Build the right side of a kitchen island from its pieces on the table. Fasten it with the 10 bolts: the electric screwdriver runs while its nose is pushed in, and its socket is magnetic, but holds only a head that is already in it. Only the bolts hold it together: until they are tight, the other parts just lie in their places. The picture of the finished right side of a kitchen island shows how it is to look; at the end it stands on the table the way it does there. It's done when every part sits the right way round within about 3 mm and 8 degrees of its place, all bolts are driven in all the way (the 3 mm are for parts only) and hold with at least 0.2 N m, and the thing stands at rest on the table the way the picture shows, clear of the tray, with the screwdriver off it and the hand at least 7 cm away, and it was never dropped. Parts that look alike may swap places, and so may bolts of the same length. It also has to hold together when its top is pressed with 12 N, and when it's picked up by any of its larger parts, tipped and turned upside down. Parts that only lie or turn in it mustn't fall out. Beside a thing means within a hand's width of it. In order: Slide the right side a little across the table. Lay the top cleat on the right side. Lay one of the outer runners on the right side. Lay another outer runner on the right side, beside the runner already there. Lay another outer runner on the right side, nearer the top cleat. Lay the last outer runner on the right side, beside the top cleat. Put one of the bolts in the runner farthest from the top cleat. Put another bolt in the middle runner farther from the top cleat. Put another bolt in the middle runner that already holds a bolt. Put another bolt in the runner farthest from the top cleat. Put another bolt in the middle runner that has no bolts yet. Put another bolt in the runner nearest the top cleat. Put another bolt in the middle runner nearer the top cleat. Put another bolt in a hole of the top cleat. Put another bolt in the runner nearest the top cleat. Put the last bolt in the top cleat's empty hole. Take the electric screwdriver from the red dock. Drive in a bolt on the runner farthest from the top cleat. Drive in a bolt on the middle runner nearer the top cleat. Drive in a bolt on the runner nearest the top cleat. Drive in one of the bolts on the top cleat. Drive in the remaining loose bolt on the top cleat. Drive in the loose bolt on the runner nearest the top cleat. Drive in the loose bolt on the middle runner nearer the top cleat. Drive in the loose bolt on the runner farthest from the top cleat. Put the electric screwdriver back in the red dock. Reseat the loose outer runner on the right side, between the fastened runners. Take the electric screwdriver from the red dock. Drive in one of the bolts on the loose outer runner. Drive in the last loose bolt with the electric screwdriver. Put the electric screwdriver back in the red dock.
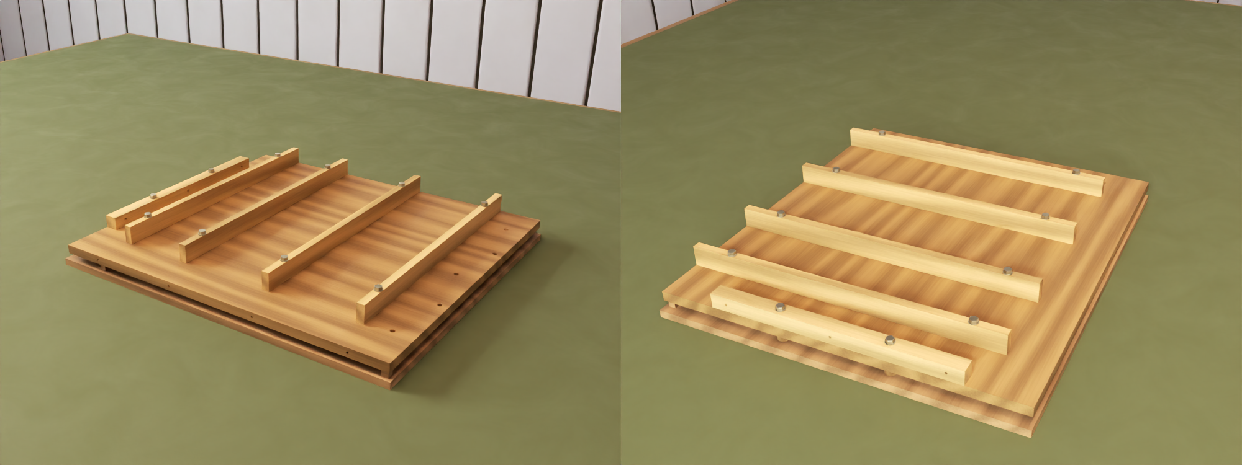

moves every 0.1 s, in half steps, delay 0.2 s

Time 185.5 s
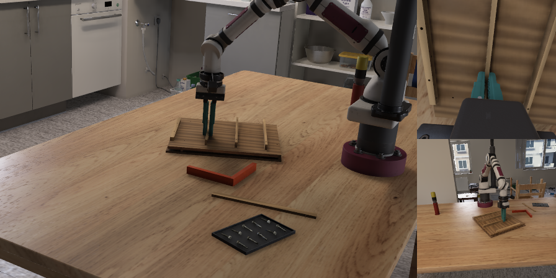C519 R505639652496600501600504497009

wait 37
R500496500
R498492501
R498484501
R500476500
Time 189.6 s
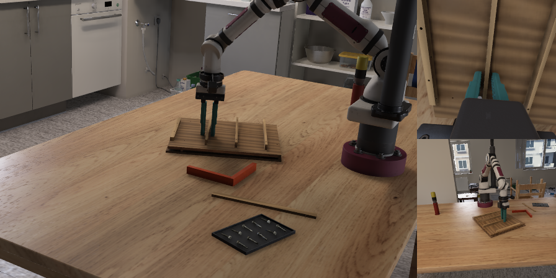C519 R505638652496600501600504497017

R500472493
R499474484502502499500
R499478468504506500500
R499486449506510499500
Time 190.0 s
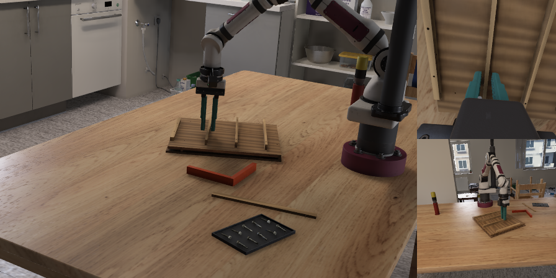C519 R505633652495600501600505497017

R497494427509514499500
R498502409511518498500
R501506398512520500500
R503506395512520500500
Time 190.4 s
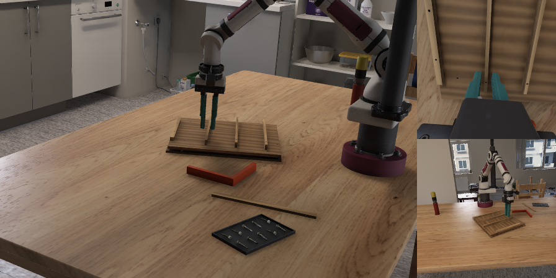C519 R505631640496600507599504489017

R506506393512520500500
R509506393512520500509
R512506394513522499500
R514506393513522499513
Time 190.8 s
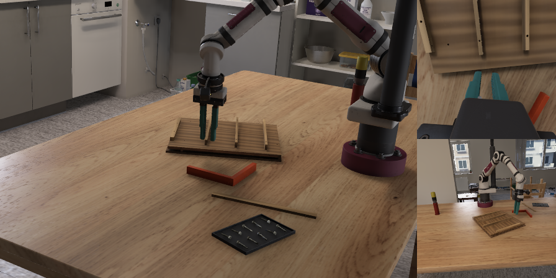C519 R506632618498598518597506475017

R515504392512520500500
R518504392512520500500
R521504393512520500500
R522504395512520500500
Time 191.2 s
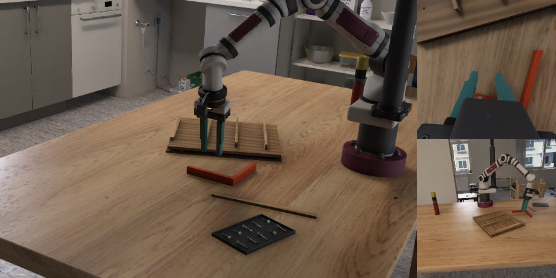C519 R510633596502596528592509462030

R525504395511520498500
R527506399511520498500
R526506409512518500500
R524506421509516499500
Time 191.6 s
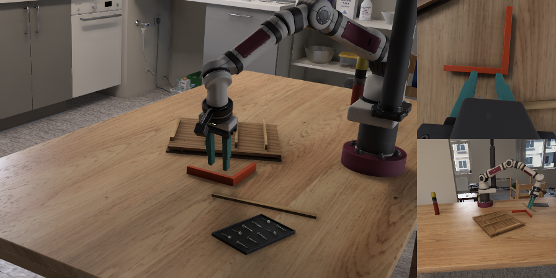C519 R515633575507593536585513450030

R521506442504512500500
R516506462502508499500
R509504480
hold
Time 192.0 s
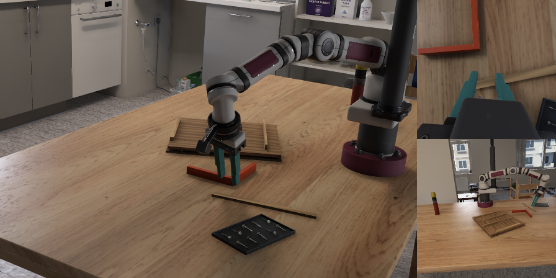C519 R520634560511590541580517442030

R499500498
hold
hold
hold
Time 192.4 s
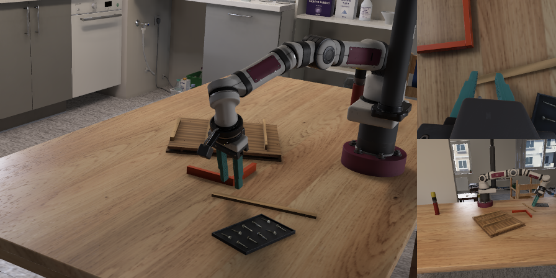C519 R521634559512590541579516441030

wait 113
R502500499500498500500
R503500498500494500500
R507500496497484499500
R511502495495476496500
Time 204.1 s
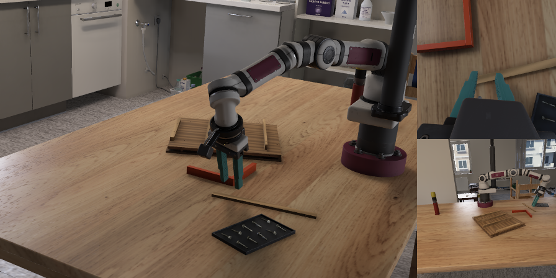C519 R521634558511590541580516443030

R518502491492466495500
R524502490491456494500
R530502488489448493500
R534504486488444491500
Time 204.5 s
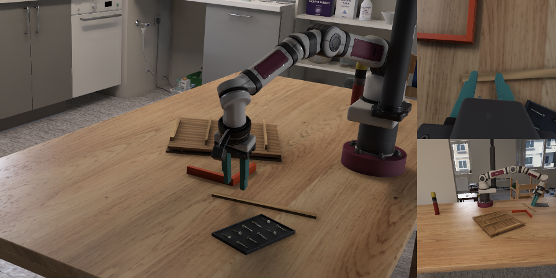C519 R524635557504592539592511463030

R535504485486442490500
R535504485486442490500
R537504484486440490500
R537504484486440490500
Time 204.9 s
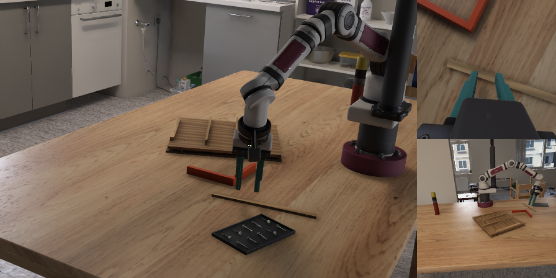C519 R530636554496595530600504503030

R537504484488440491500
R535504485488442491500
R538504486486440490500
R540502485486440490500
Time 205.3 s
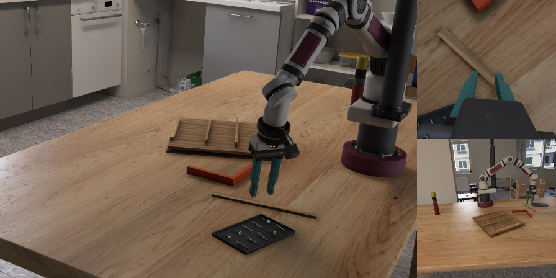C519 R537637551491598518589500545030

R537502484488442491500
R535502485489444490500
R535504485489446490500
R532504487490450492500
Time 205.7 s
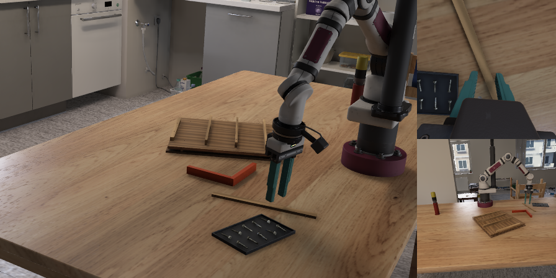C519 R544638548493600505563500578030

R527510490491460494500
R521516492492472495500
R513520494495482496500
R505522497498490497500
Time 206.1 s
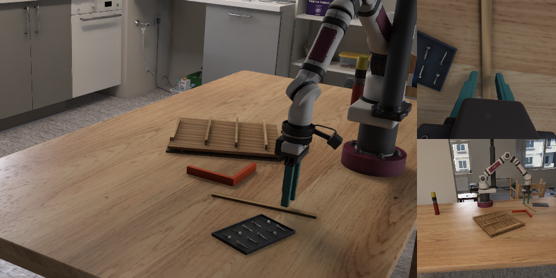C519 R550640545496600497537504593030

R503518501499496498500
R500512500
R500506500
hold
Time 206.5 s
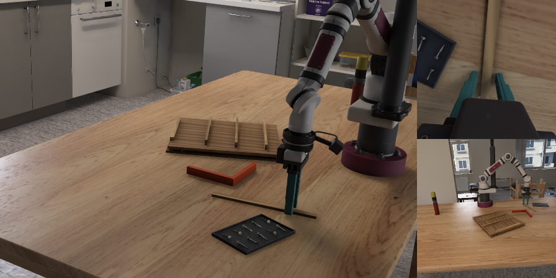C519 R551644544498600496533504594030

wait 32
R500500500500500500470
hold
hold
hold
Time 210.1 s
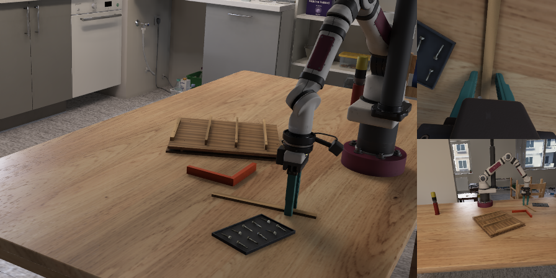C519 R551644544498600496533504594023

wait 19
R500498500
R500492500
R496482500500502500500
R490468504499506498500
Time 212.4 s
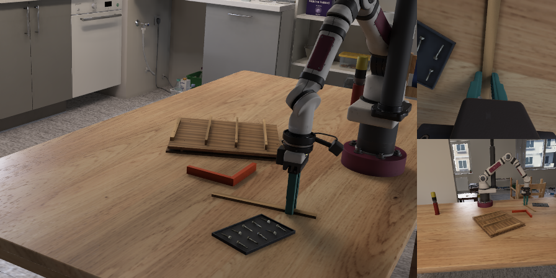C519 R551644544498600496533504594015

R481454507500514496500
R467444516499526491500
R455440523500538488500
R446442531498548485500
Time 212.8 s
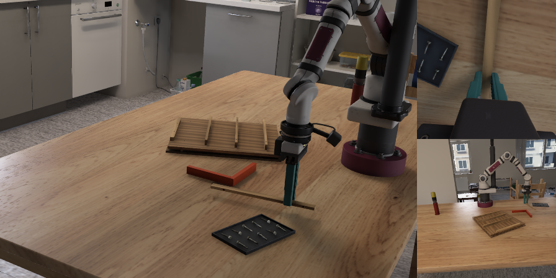C519 R548636545500600495540504592015

R439446535497554483500
R434450541494558483500
R431452545494560483500
R433456548493562481500
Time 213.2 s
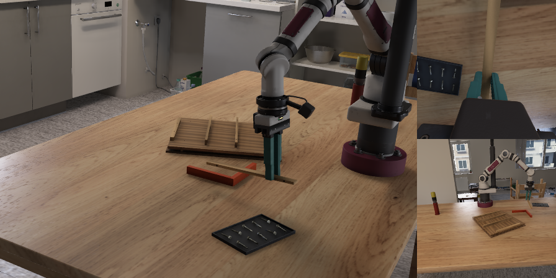C519 R537624552509599491569500572015

R434460553493562481500
R434464557492560479500
R435466559490560480500
R436470561489560483500
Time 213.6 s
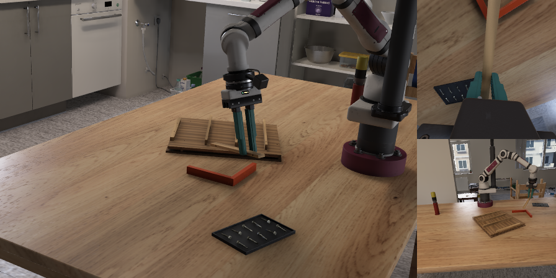C519 R525615561517597480593492536015

R439474564489560483500
R439478568487560482500
R442480574487560482500
R443482575485560483500
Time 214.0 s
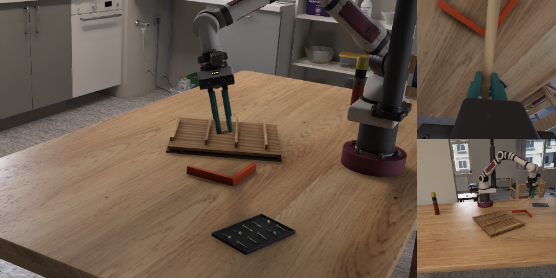C519 R512608573518592465598479495015

R447486578485558483500
R449488581482558483500
R451492584482560486500
R453496588480560487500
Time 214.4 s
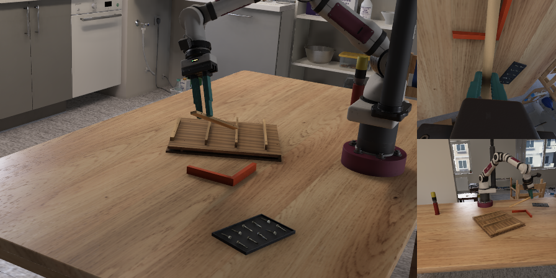C519 R501604588511585448584464459015

R456500593480558487500
R459504596478558488500
R461506597477558489500
R465510599475558490500
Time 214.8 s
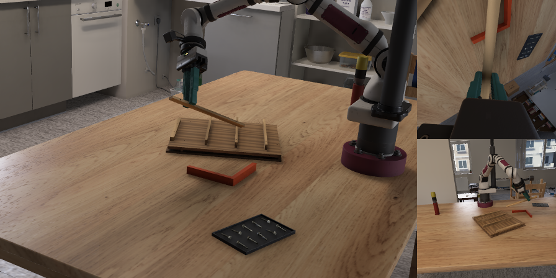C519 R490603605495575434556448436015

R470512603476558491500
R474516606475558494500
R478518608475556494500
R483520609474556495500
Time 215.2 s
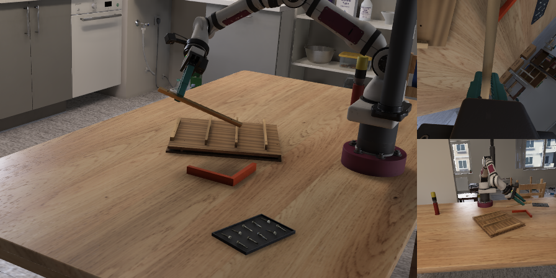C519 R482604625471564429523432430015

R489524611475554497500
R493530610474554500500
R496534608474552500500
R501536608475552501500
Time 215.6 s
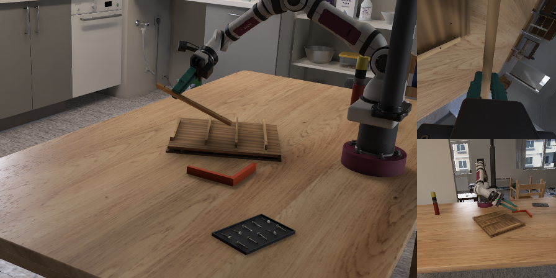C519 R477607648446551433495419441015

R505540607476550503500
R510542607477548505500
R513544605477546505500
R517548600478544506500
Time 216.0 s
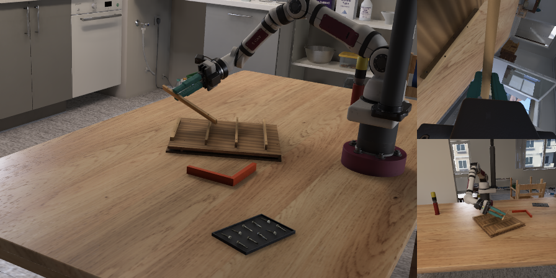C519 R476614671424539448479409463015

R520552589481540507500
R518554571485534507500
R514552553489526505500
R509548534494516501500
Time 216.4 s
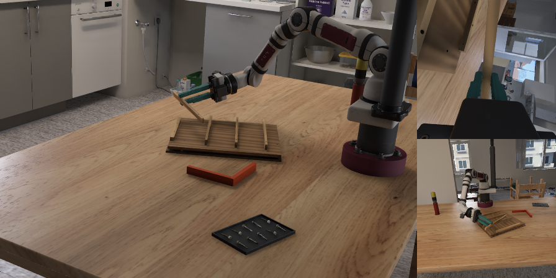C519 R479623692410528467476404484015

R504538518498510501500
R501528506
R500518500500502500500
R499510498
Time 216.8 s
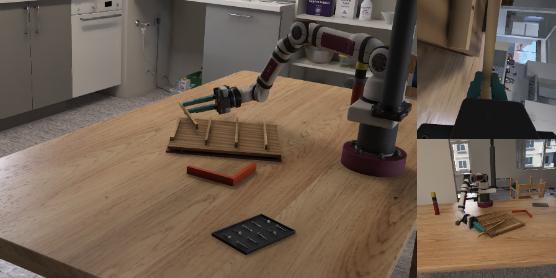C519 R480631700406525476477403491015

R499504498
hold
hold
hold
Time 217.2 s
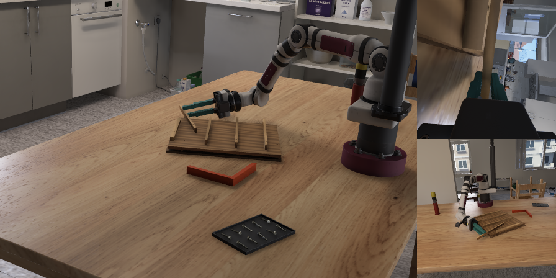C519 R480633700406525477476403492015

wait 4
R499502498500500500514
R499502498500500500510
hold
R500500500
hold
hold
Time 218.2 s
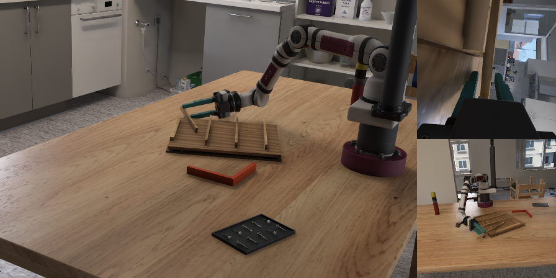C519 R480633699406525477477403492025

hold
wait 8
R500500500500500500503
R503500501
R506500501500500500495
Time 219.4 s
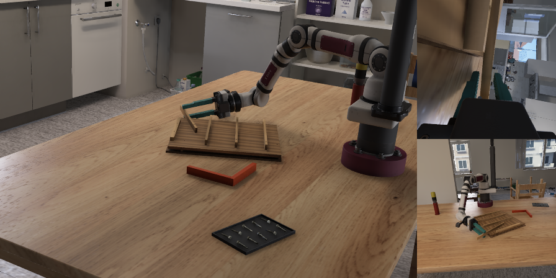C519 R480633699406525477476403492025

R509498504
R514498503
R517490504
R515480502502498499500
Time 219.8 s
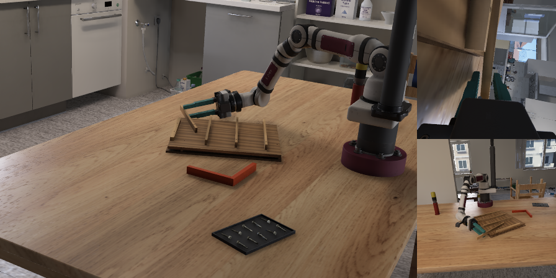C519 R482633700406525477476403492023

R511470498504496500500
R506464491507492500500
R501462478512486500500
R496464467516480499500
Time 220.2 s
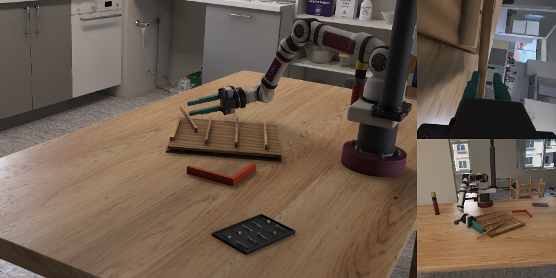C519 R484629700406526476476403489023

R492472453523472500500
R491478444531464500500
R493484439536458501500
R495488435539456502500
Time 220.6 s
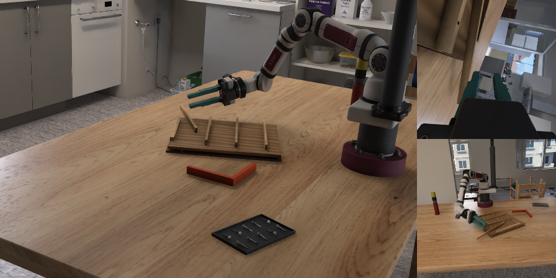C519 R484622691411530465479406472023

R499490434540454504500
R503494437543452504500
R507498444543450504500
R510502447541450505500
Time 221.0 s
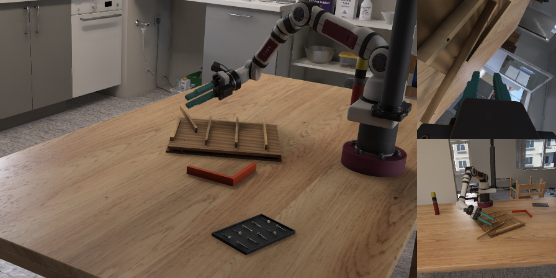C519 R484621677424541450494418443023

R512504455539450506500
R512506459539450506500
R515508467539450506500
R515510472539450506500
